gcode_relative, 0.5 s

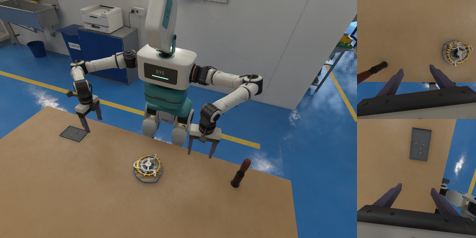R 441 -290 153, 0 0 -100, -100 0 0, 100. L 473 341 228, 1 -1 -100, 16 -99 1, 90. Base. Camera 1040 366 954, -71 -18 -68, -32 95 7

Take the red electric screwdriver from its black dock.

T2 G91 G1 X-24.2 Y110.2 Z30.0 A-0.1 B-0.3 C-4.7 S93.0
